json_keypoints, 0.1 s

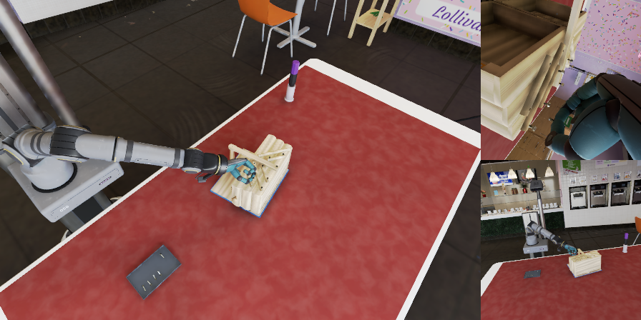R 618 429 183, 84 15 -52, -17 98 0, 0, tips 15 34 90, 16 44 91, 5 36 58. Base. Camera 922 12 946, -41 46 -79, 74 67 1
{"arm": {"points": [516.6, 411.4, 245.1, 619.5, 419.3, 183.1, 616.0, 439.0, 183.0], "thumb": [14.8, 33.6, 90.1], "index": [15.8, 44.3, 91.3], "middle": [5.2, 36.5, 57.5]}, "base": [0.0, 0.0, 0.000]}

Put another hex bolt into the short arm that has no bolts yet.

{"arm": {"points": [512.4, 411.3, 238.9, 619.4, 419.2, 184.1, 615.8, 439.5, 183.9], "thumb": [15.0, 34.5, 89.8], "index": [15.8, 42.5, 90.0], "middle": [4.9, 36.7, 57.3]}}
